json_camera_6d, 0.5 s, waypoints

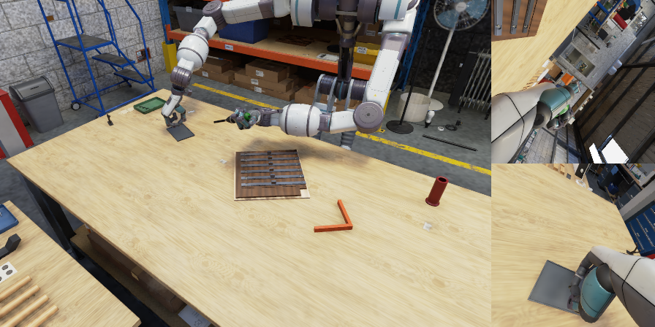R -342 -199 1617, 26 66 71, -88 46 -11, 0, tips 24 49 133, 28 64 135, 9 54 84. L -34 -231 1217, -44 -53 -72, 33 -85 41, 0, tips 85 -117 98, 31 -58 101, 7 -49 89. Base. Camera 844, -3 -80 -60
{"right": {"position": [-0.342, -0.199, 1.617], "rotation": [0.397, 0.598, -0.697, -0.881, 0.462, -0.105], "gripper": 0.000, "thumb": [0.024, 0.049, 0.133], "index": [0.028, 0.064, 0.135], "middle": [0.009, 0.054, 0.084]}, "left": {"position": [-0.034, -0.231, 1.217], "rotation": [0.831, 0.059, -0.553, 0.333, -0.848, 0.411], "gripper": 0.000, "thumb": [0.085, -0.117, 0.098], "index": [0.031, -0.058, 0.101], "middle": [0.007, -0.049, 0.089]}, "base": [0.000, 0.000, 0.000]}

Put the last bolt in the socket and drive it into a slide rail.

{"right": {"position": [-0.303, -0.188, 1.585], "rotation": [0.523, 0.511, -0.682, -0.721, 0.692, -0.036], "gripper": 0.000, "thumb": [0.024, 0.052, 0.131], "index": [0.028, 0.063, 0.135], "middle": [0.009, 0.054, 0.084]}, "left": {"position": [-0.033, -0.232, 1.216], "rotation": [0.829, 0.055, -0.556, 0.333, -0.848, 0.413], "gripper": 0.000, "thumb": [0.083, -0.118, 0.099], "index": [0.031, -0.057, 0.098], "middle": [0.007, -0.052, 0.086]}, "base": [0.001, 0.000, 0.000]}
